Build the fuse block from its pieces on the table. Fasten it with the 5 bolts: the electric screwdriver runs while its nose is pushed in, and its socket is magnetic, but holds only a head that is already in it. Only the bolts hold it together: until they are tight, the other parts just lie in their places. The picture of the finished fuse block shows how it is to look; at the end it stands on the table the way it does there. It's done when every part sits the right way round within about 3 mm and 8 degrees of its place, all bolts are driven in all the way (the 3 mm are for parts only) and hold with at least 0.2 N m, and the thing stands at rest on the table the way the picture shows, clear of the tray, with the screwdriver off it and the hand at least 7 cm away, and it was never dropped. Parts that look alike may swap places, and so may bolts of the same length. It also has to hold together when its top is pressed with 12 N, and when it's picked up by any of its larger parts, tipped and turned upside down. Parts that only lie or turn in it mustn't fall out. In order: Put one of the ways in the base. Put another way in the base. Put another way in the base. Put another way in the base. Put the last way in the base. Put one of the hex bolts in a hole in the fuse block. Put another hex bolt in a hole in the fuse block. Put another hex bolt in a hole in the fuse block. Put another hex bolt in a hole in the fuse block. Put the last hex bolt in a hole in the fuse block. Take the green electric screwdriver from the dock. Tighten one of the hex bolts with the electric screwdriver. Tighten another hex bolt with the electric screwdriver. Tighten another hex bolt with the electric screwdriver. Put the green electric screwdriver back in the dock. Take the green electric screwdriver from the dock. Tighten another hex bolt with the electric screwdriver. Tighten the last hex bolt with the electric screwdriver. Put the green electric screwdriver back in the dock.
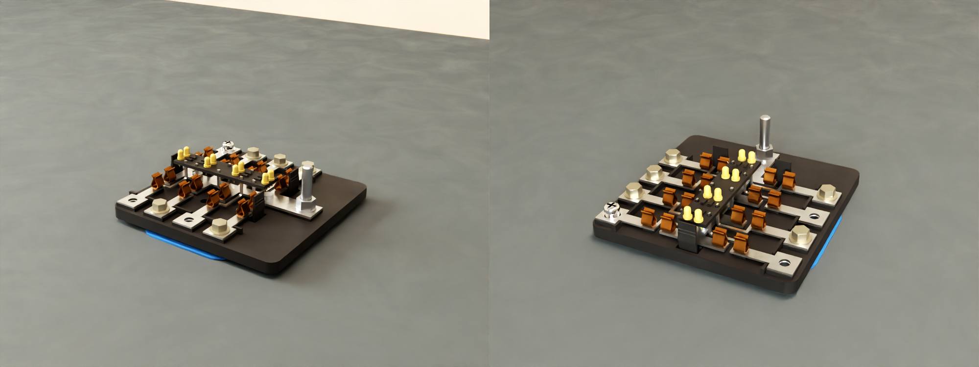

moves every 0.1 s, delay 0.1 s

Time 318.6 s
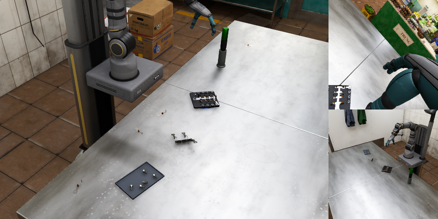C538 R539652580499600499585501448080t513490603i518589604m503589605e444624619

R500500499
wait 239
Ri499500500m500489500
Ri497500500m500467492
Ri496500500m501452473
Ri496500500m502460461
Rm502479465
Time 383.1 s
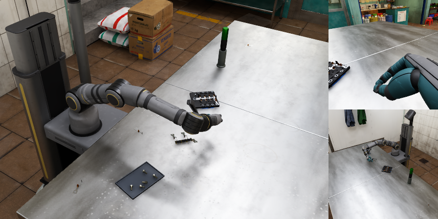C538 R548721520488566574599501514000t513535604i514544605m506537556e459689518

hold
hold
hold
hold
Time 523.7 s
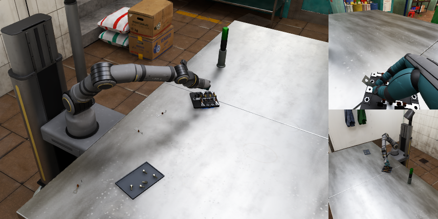C538 R543723579499577564599508492000t513531604i514545606m505537560e444672520

R498515501503502498500
R498515501503501498500
R499512501
R499508500
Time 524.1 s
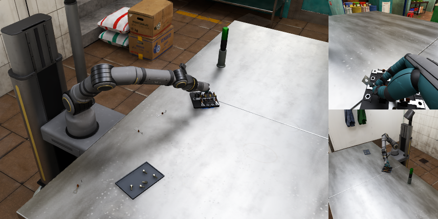C538 R542728579501575567599506491000t513531604i514545606m505537560e445674518

R500504499
hold
R500500497498500500500
R500500497496500500500
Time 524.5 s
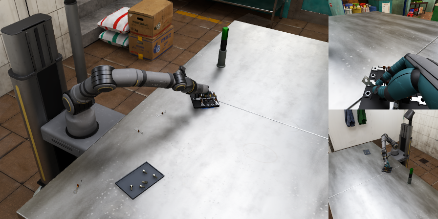C538 R543729579502574567599506491000t513531604i514545606m505537560e445674518

R500499497494500500500
R501499499493500500500
R501499499492501500500
R500500501491500501500
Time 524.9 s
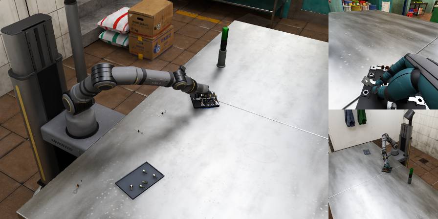C538 R543730578502578563599505491000t513531604i514545606m505537560e445673520

R500500501488500501500
R499500502485500501500
R500500503481500501500
R500500503480500501500
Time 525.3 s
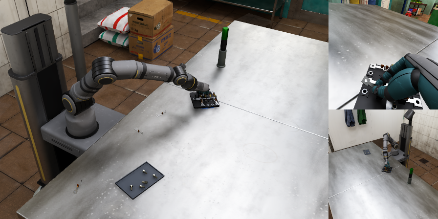C538 R543730579501586551599505490000t514531604i514545606m505537560e444668529

R500500503479500501500
R500500502479500500500
R500500502480500500500
R500501502483500500500
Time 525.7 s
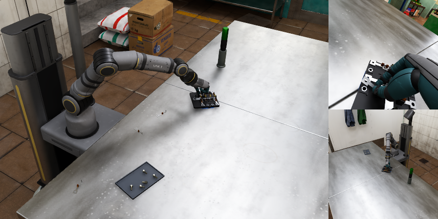C538 R543731579500595532599504489000t514531604i514545606m505537560e445667536

R500501501486501501500
R500501501489501500500
R500500500492501500500
R500500499495500500500
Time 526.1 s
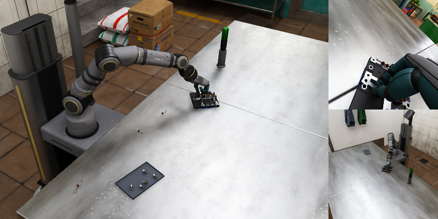C538 R543731579500599515599502488000t514531604i514545606m505537560e445666542

hold
hold
hold
hold
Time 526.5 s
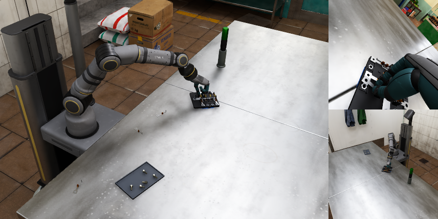C538 R543731579500599511599501488000t514531604i514545606m505537560e446666543

hold
hold
hold
Rt499502499
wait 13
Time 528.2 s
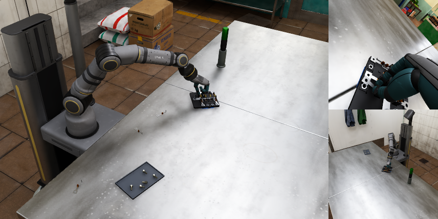C538 R543731579500599511599501488000t513531604i514545605m505537560e446666543

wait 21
R500499500503499499500
R500498500505498498500
hold
R500499499
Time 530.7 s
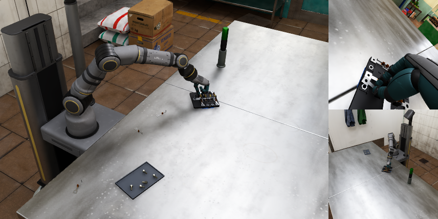C538 R543731579501599515599501489000t513531604i514545605m505537560e445666542

R499499499t500502500
R498500498
hold
hold
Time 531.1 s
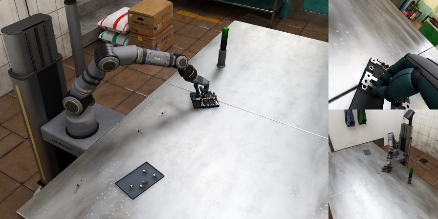C538 R543731579501599515599500490000t513531605i514545605m505537560e444666542

R500500499
R501499499
R502499499
R501499499
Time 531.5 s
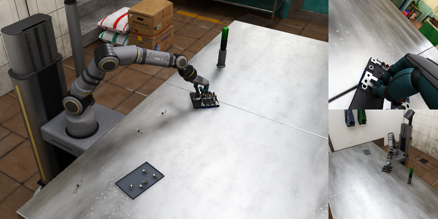C538 R543731579501599515599500490000t513531605i514545605m505537560e445666542

R499499499
R498499498
hold
hold
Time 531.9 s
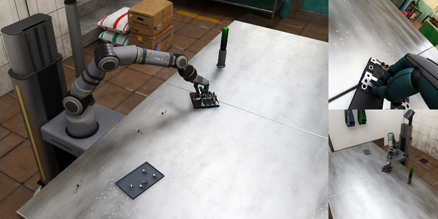C538 R543731579501599515599500490000t513531605i514545605m505537560e444666542

R500500499
R501500499
hold
hold
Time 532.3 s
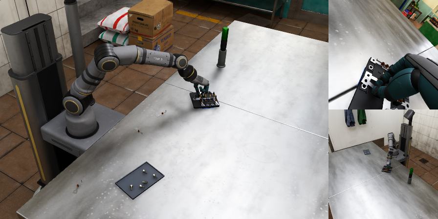C538 R543731579501599515599500490000t513531605i514545605m505537560e445666542

R499499499
R498499498
hold
hold
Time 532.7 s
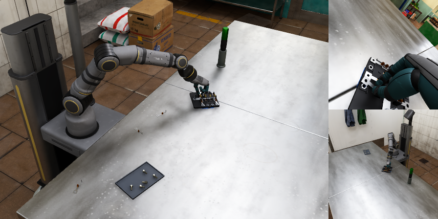C538 R543731579501599515599500490000t514531605i514545605m505537560e445666542

R501499499
R501499500i500498500
hold
hold
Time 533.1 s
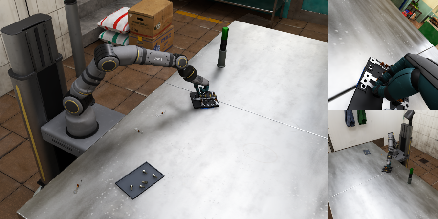C538 R543731579501599515599500490000t513532604i514543605m505537560e445666542

Ri500498499
Rt500502499
hold
Rt500501500
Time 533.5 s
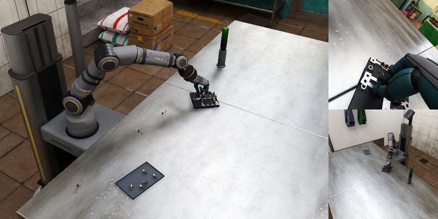C538 R543731579501599515599500490000t513533604i514542605m505537560e445666542

Ri500499500
hold
hold
hold
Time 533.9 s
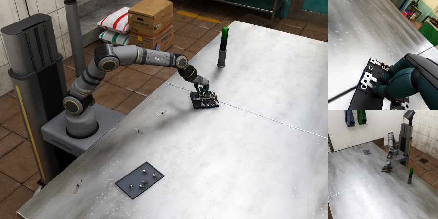C538 R543731579501599515599500490000t513533604i514542605m505537560e445666542

hold
hold
hold
hold
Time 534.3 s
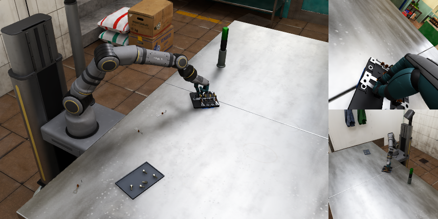C538 R543731579501599515599500490000t513533604i514542605m505537560e445666542

hold
hold
hold
hold
hold
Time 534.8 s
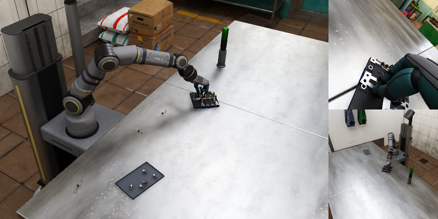C538 R543731579501599515599500490000t513533604i514541605m505537560e445666542

hold
hold
hold
hold
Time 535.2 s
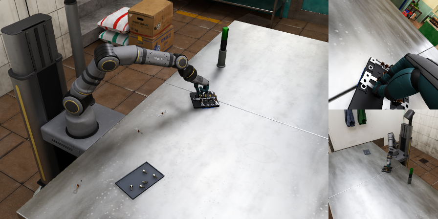C538 R543731579501599515599500490000t513533604i514541605m505537560e445666542

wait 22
R498500500i500501500
R497500500t499499500i499504501m500499501
R496501500t499498500i499507501m500499502
Ri499506500
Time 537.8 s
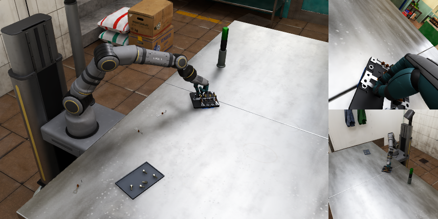C538 R542731579501599515599500490000t513532604i514545606m505536561e444665542

R497500499t500498500
R498500500
R498500500
hold
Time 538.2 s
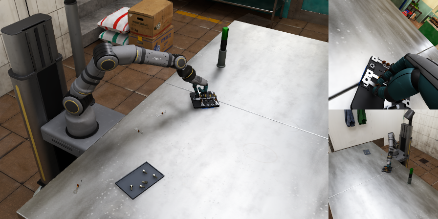C538 R541731579501599515599500490000t513530604i513548605m505536562e444665542

hold
hold
hold
R500499499
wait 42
R499499499
R498499499
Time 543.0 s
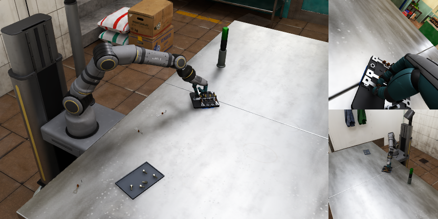C538 R541732579501599515599500490000t513530604i513549605m505536562e444665542

hold
hold
hold
R501499500
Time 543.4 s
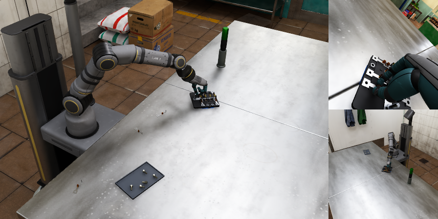C538 R541731579501599515599500490000t513530604i513549605m505536562e443665542

hold
hold
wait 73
R500498499
R500494499e500500496
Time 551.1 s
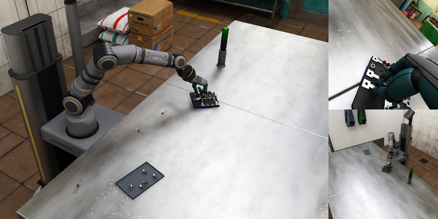C538 R541731580501599515599500490000t513530604i513549605m505536562e443665542

R500488499
R500480499
R500475499
R500474500
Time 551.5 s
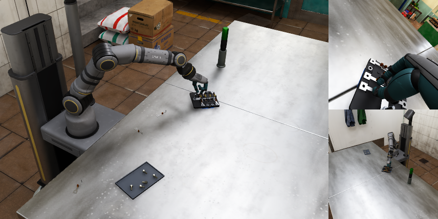C538 R541727579501599515599500490000t513530604i513549605m505536562e443665541

R500477500
R500482500
R499487499
hold
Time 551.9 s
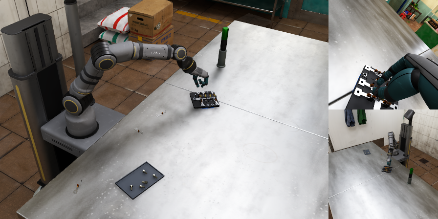C538 R541720580501599515599500490000t513530604i513549605m505536562e442664541

hold
hold
R500499499
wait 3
R499501498499499501500
R497503494497497502500
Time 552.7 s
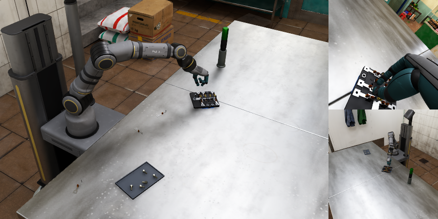C538 R541719580501599515599500490000t513530604i513549605m505536562e441664541

R494506489494495504500
R490509484491492506500e498499500
R486512480488488509500
R481513476486484511500e497498502
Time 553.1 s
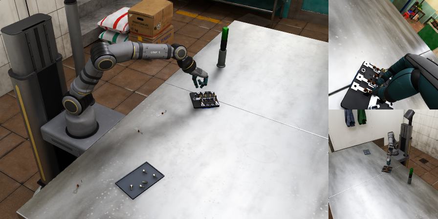C538 R539721576496600508600504496000t513530604i513549605m505536562e441664541

R477514471485481514500e497498501
R473514469485477516500e496497502
R469514467486473518500e496498501
R466512467488469519500e496498501
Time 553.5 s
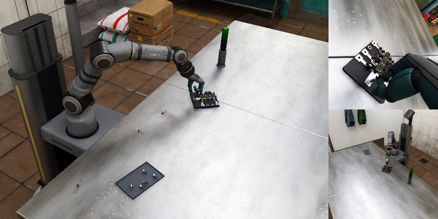C538 R531726566482598489597520515000t513530604i513549605m505536562e440663541

R464509467490465520500e496498501
R463506469494461520500e496497501
R462503472498458519500
R463500475503456517500e495497500
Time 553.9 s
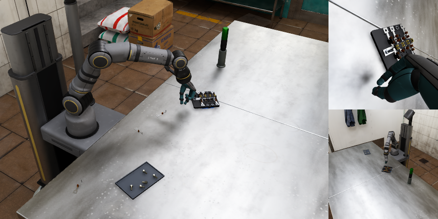C538 R519729555470590468578542547000t513530604i513549605m505536562e438662541

R465497478507455515500
R468494482511455512500e495498502
R471492485515455508500
R474490489518456504500e495497502
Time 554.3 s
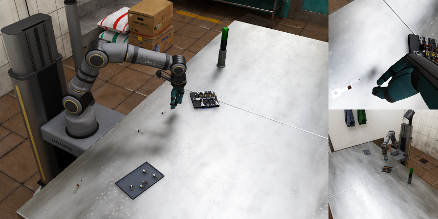C538 R508728548474588460538547580000t513530604i513549605m505536562e436661541

R478489492520458500500
R482487495522461497500e495498502
R486486497522465494500
R489487498521469492500
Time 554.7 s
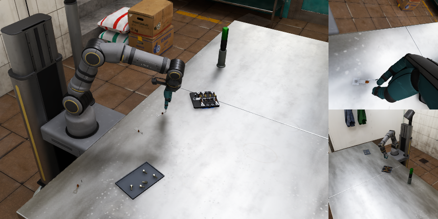C538 R501725547490596472496527596000t513530604i513549605m505536562e434660541

R491487499519473490500e496498500
R493488500517477490500
R495489501514482491500
R496492500511486493500
